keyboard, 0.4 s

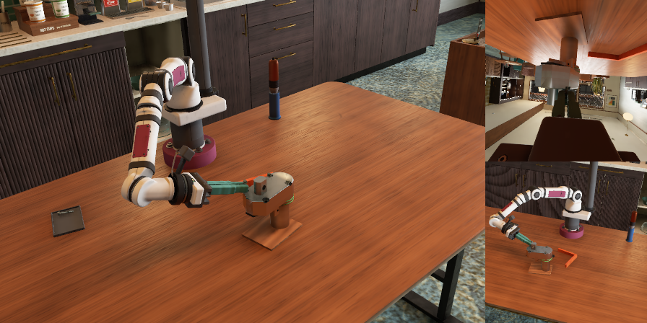R -35 586 931, 84 31 45, -48 0 88, 4. Camera 737, -3 49 87, 100 5 0

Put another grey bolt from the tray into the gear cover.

> z13
